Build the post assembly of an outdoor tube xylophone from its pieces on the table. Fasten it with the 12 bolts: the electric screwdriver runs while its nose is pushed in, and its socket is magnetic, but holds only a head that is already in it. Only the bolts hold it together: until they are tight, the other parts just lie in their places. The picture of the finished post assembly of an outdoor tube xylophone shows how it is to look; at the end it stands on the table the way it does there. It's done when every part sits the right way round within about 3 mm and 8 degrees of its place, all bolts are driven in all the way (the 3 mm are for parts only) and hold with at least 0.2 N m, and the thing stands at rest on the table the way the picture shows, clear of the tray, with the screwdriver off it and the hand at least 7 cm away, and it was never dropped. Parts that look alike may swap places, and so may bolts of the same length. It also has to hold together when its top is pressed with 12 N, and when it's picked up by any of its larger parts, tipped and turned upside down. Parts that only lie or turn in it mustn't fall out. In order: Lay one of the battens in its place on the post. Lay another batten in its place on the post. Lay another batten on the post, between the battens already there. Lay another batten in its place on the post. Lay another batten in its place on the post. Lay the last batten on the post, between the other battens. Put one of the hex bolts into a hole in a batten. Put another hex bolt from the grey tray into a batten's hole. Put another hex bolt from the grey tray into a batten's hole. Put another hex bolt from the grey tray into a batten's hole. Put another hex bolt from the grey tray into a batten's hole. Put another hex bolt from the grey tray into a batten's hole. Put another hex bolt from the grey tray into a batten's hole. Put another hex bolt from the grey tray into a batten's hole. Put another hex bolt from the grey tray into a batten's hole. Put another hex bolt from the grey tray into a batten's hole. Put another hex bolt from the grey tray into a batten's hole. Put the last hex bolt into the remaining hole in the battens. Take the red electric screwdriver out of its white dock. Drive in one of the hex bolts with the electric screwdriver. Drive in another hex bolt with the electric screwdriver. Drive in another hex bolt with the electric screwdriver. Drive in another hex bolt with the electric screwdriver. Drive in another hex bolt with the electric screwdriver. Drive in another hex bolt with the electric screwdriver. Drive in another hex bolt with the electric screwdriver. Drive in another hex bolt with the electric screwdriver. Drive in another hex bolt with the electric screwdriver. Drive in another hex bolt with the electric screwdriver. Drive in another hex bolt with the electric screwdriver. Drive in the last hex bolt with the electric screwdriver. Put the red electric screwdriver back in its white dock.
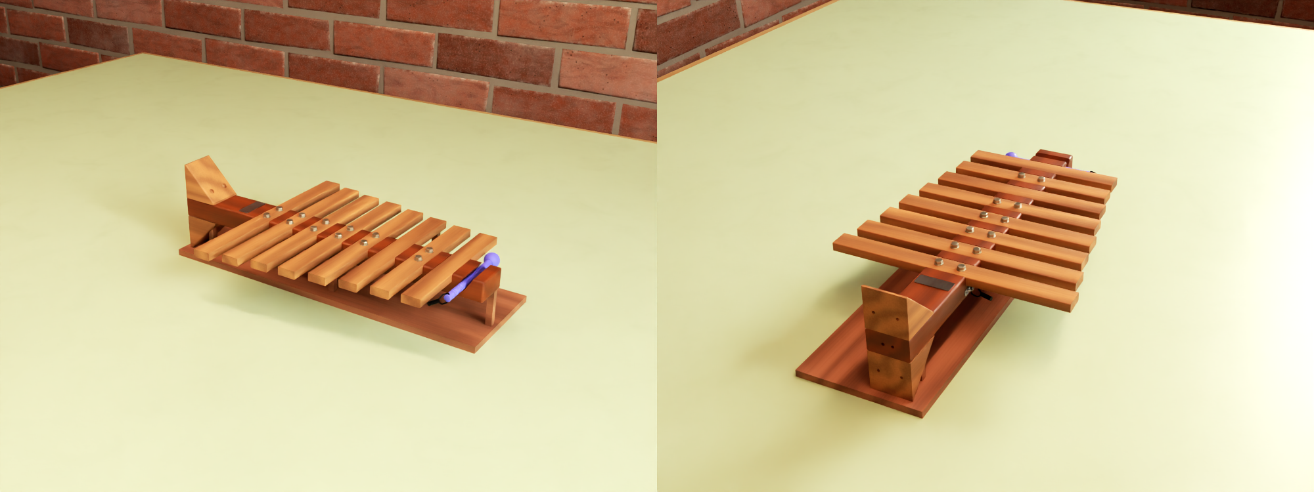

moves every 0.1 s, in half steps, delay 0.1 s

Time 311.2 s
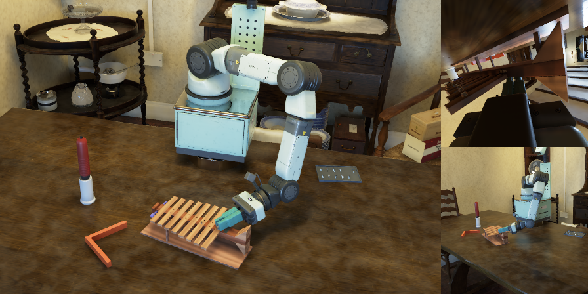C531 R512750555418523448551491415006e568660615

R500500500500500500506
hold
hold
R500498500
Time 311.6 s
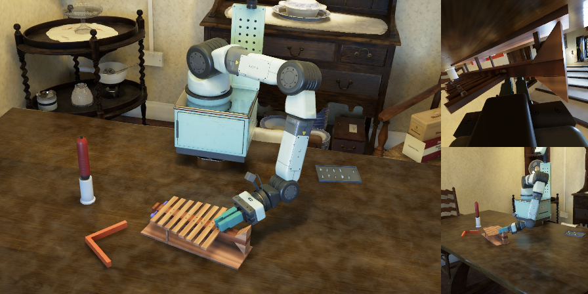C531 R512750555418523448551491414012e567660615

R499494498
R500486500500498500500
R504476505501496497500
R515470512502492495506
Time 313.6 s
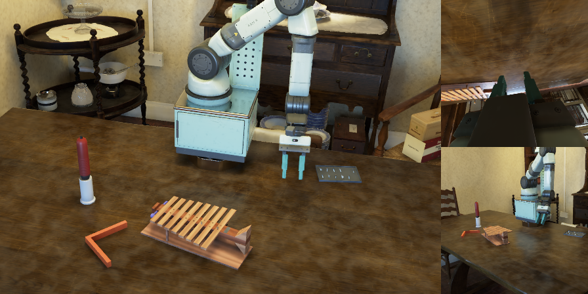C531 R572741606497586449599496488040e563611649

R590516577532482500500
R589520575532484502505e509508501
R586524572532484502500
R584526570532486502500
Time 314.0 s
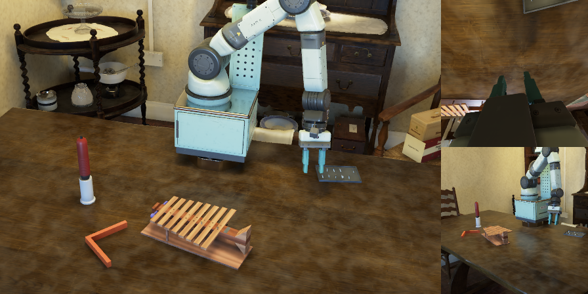C531 R591745622503595468600497501042e566611655

R581530567533488503497
R581534567535492505500
R582540567535494505500
R577544562530496502500
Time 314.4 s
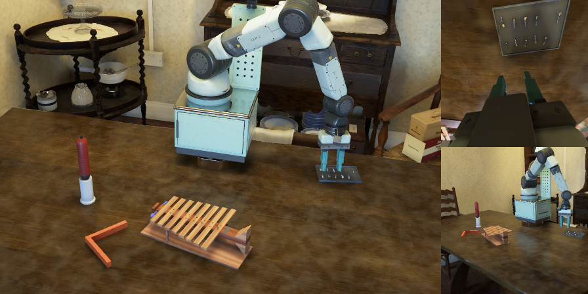C531 R609751637502600492600499508042e566621637

R559548549522498501500
R545546537513498502500
R527534522
R512520511
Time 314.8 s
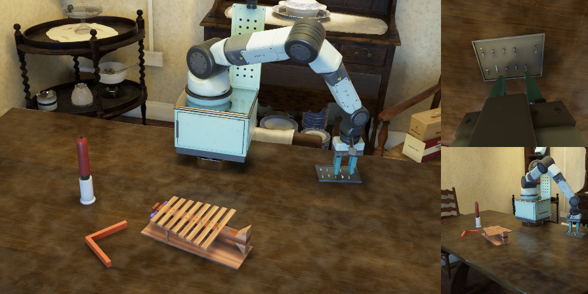C531 R620760647500600506600499510042e571637629

hold
hold
hold
hold
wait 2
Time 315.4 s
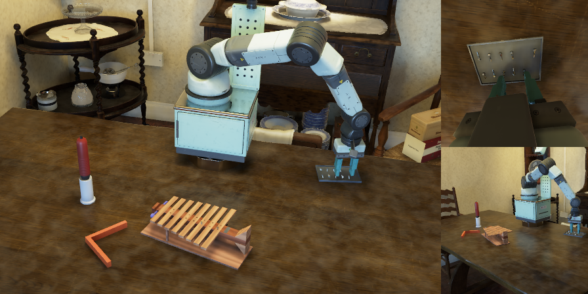C531 R621762647500600506600499510042e573639630

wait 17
R500500500500500500470
R502504499500502500500
R502508499500504500500
R500512500500506500500
R500510500500506500500
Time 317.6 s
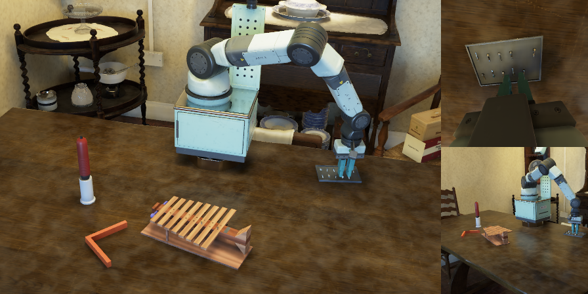C531 R621763647500600506600499508012e573640630

R500506500500504500500
hold
hold
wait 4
R499504498
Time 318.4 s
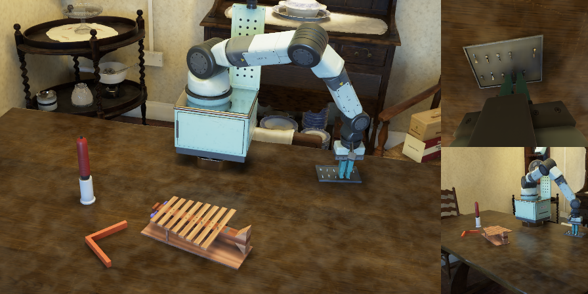C531 R621764647500600506600499505012e574641630

R499508498
R500510500
R500510500
R500508500
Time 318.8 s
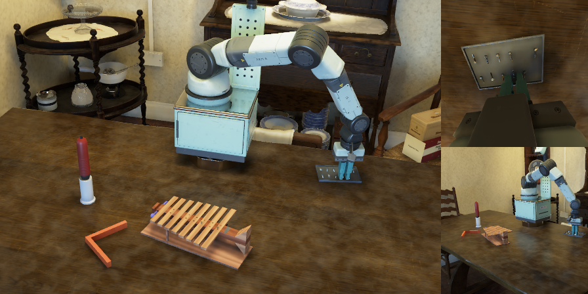C531 R621766647500600506600499505012e574642630

R500506500
R500504500
R500504500
R500500500
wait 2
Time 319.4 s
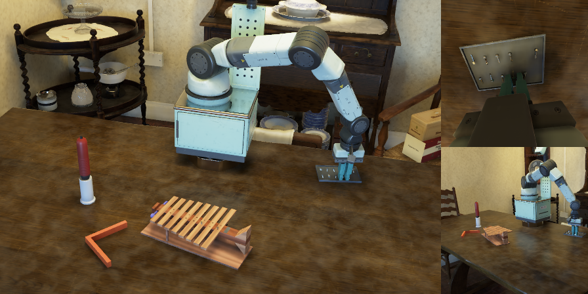C531 R621767647500600506600499505012e574643630

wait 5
R500500500500500500488
hold
hold
hold
hold
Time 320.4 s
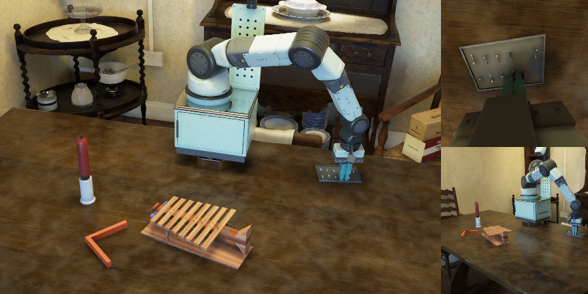C531 R621767647500600506600499505006e574643630

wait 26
R498498501
R497492499
R495482498
R484466491496500499500
R470452481491500499500
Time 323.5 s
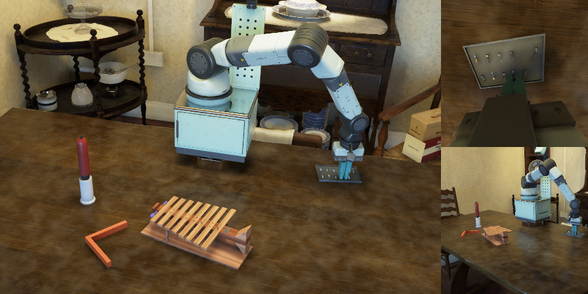C531 R620764647501600506600499505006e574641630

R451448464485502499500
R436448450478504499500
R425454441474506498500
R421460438475506500500
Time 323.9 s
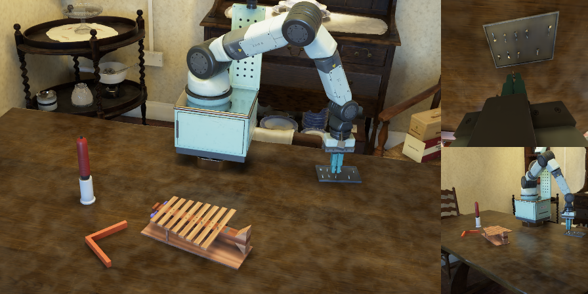C531 R609754639502600493600498504006e568626635

R417462438475508500500
R416466436475510500500
R418470435475510500500
R418474433477512500500
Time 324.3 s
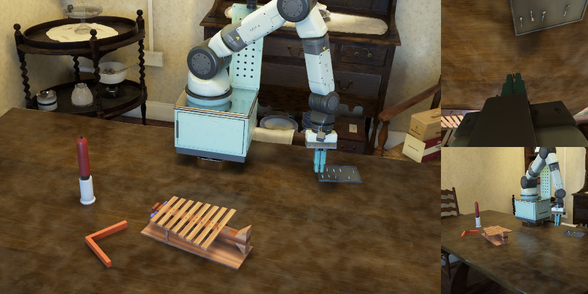C531 R592746625502597475600498498006e565614646

R427480441479512501500
R434484449482510502500
R437486452484510503500
R428486445482514502500
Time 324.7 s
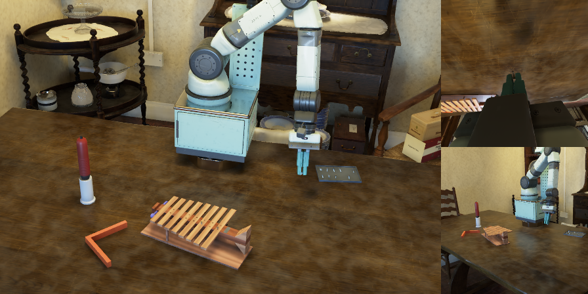C531 R577742613499593462600498491006e567611660

R416486436479516501500
R413486433477518502500
R414488437478518503500e480504454
R413490433479520505500
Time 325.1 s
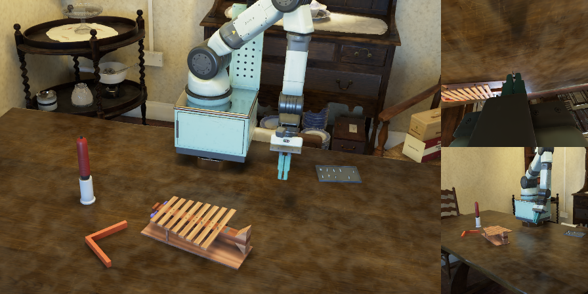C531 R560739600492586449598497479006e561609648

R412492431479522505500
R412494431479524507500
R413496433477526508500e503530461
R414500435478528510500
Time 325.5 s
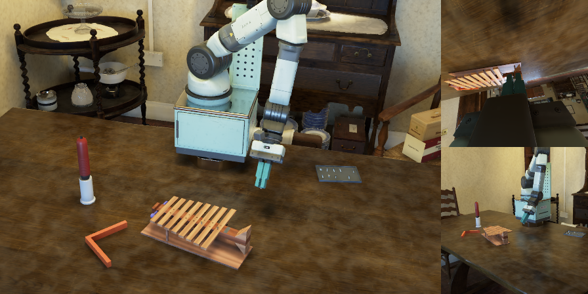C531 R541738585479577439593497464006e558612638

R416502434476530510500
R413504433477534512500
R413506433476538515500e526564466
R414512437478538516500
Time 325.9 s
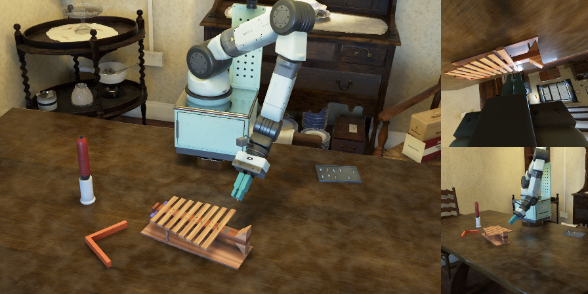C531 R523738571459564435582496443006e560621629

R423520442481532513500
R434526451486526509500
R453526461492516507500
R473522478e502538480
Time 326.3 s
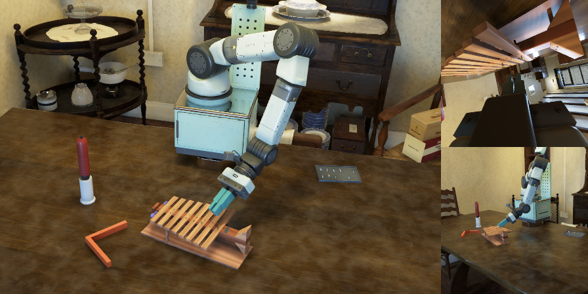C531 R508743560440551439568494427006e563636620

R489516491
R499508496500500500500
hold
hold
